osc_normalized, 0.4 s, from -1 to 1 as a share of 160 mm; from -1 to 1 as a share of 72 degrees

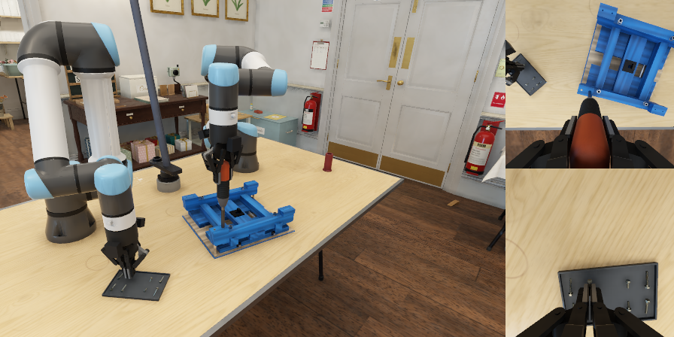R 414 -398 36, -1 3 -100, 84 55 1, 2. L 498 -131 266, -1 0 -100, 0 100 0, 36. Camera 1106 -685 624, -62 69 -38, 73 68 4

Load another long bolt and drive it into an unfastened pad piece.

[-0.065, 0.212, 0.175, 0.229, 0.100, -0.040, 0.98, -0.138, -0.068, 0.255, 0.002, -0.001, -0.084, 0.98]
